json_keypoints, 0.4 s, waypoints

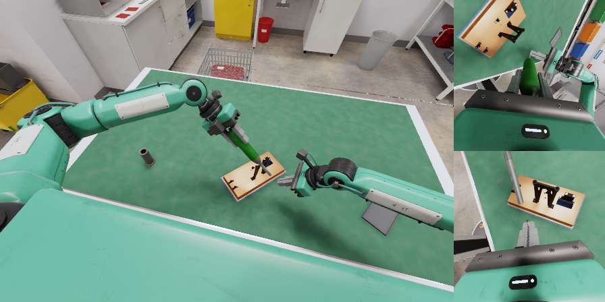R 465 -109 143, 13 59 -80, 97 -23 -2, 2. L 497 63 296, -12 -69 -71, 0 -72 69, 33. Base. Camera 126 17 773, 56 13 -82, 23 -97 0
{"right": {"points": [449.8, -179.1, 239.2, 454.4, -106.2, 143.4, 475.5, -111.3, 143.0]}, "left": {"points": [511.4, 145.5, 382.2, 496.9, 43.7, 314.8, 497.0, 82.0, 277.9]}, "base": [0.0, 0.0, 0.000]}

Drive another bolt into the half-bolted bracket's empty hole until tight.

{"right": {"points": [452.9, -162.2, 252.7, 457.9, -88.9, 157.2, 477.5, -93.1, 157.2]}, "left": {"points": [510.8, 146.5, 382.9, 496.4, 47.6, 313.1, 496.5, 78.7, 282.6]}}
